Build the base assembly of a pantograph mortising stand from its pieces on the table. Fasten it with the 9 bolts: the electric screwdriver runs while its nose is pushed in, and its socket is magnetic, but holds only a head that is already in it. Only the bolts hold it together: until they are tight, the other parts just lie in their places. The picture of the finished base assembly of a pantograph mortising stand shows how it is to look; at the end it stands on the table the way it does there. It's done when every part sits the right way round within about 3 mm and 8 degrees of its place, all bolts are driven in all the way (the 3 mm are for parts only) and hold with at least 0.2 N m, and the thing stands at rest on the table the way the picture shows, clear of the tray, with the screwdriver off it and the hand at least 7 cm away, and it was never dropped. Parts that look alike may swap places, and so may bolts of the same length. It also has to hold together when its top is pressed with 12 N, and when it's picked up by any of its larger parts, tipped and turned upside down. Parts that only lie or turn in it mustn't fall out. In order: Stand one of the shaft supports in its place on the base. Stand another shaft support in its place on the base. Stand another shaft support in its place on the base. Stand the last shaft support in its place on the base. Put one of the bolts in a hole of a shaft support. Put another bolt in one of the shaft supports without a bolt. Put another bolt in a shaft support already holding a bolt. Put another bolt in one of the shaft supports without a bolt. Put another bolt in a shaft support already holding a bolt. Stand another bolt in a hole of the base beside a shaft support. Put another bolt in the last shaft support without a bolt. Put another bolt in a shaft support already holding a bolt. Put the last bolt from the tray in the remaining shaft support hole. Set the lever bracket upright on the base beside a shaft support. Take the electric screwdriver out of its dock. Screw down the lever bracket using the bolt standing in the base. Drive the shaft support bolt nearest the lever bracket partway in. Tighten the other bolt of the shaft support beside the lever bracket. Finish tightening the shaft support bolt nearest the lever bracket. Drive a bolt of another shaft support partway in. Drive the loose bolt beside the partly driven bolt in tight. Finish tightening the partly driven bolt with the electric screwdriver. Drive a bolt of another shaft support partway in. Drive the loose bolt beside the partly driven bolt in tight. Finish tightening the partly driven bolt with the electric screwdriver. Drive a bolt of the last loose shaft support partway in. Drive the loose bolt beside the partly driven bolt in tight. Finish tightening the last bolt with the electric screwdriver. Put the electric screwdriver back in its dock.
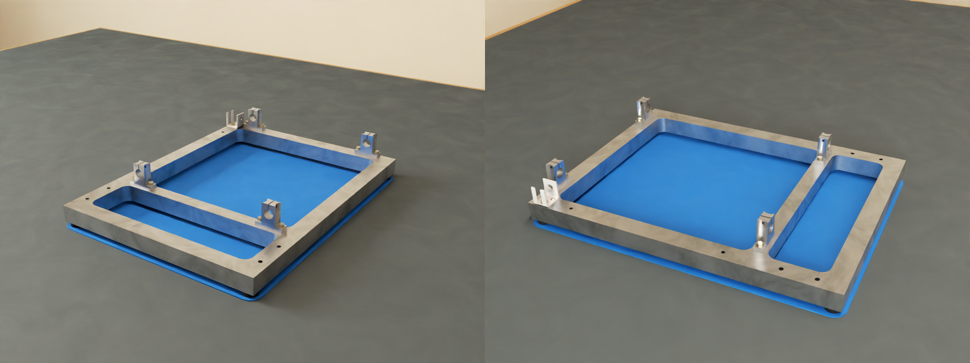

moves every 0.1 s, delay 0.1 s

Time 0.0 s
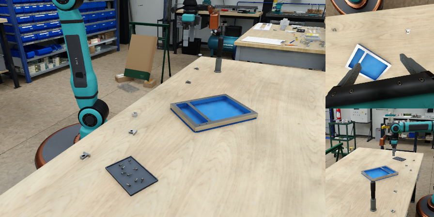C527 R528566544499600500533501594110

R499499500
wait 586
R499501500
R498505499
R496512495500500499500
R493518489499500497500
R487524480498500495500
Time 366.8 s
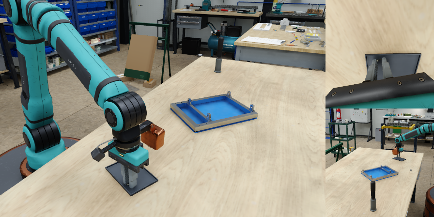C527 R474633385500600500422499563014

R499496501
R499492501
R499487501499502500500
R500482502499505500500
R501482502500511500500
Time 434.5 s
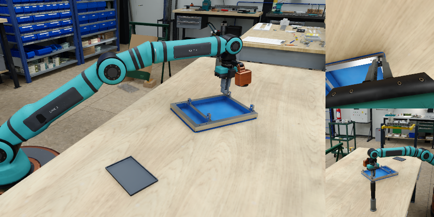C527 R575624537499600500592501539015

hold
R498499499
hold
hold
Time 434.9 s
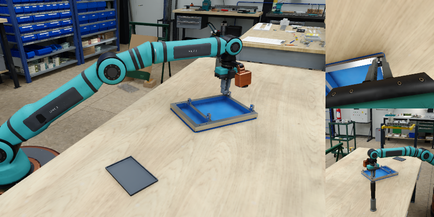C527 R575625537499600500592501539015

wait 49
R498499500500500499500
R498500501
R498500501
R499500501
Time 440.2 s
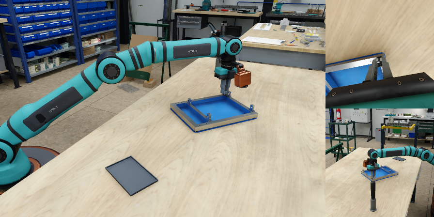C527 R575625537500600499592501539015

R499500500
R499500499
R499500499
R498500499
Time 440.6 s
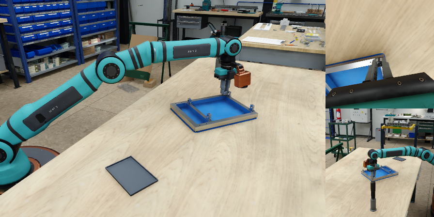C527 R575626538500600500592500539015

R499501499
R499502499
hold
R500502500
R499502501
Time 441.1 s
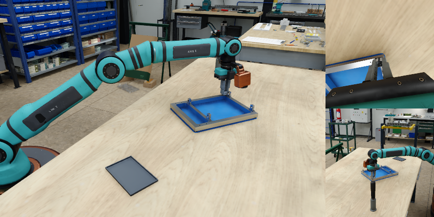C527 R575626538500600500592500539015

hold
R497501500
hold
R497501499
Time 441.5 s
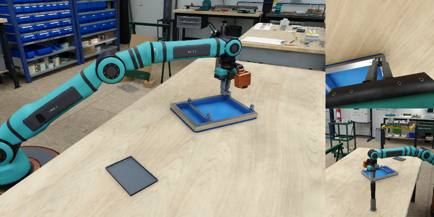C527 R575626538500600500592500539015

hold
R498501498
R499501499
hold
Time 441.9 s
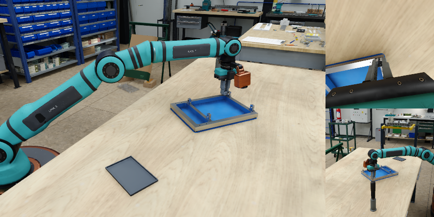C527 R575626538500600500592500539015

R499500500
hold
R499499500
hold
hold
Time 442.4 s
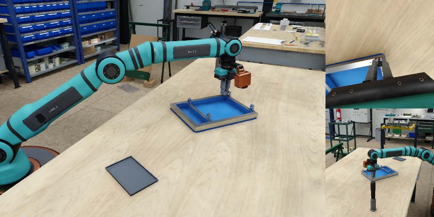C527 R575626538500600499592501539015

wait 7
R499499499500500500515
R499499499500500500508
hold
hold
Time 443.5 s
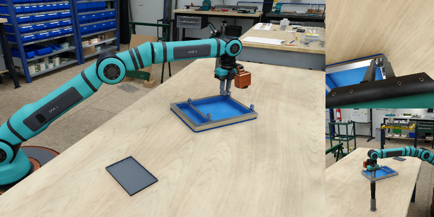C527 R575627538499600499592501539023

hold
R498498500
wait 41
R499493499
R499486500
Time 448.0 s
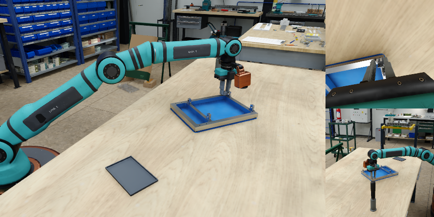C527 R575626538500600499592501539023

R499474500
R498463500
R498460500
R499464500
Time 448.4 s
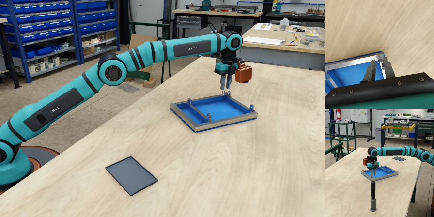C527 R575617538500600499592500539023

R499475500
hold
hold
hold
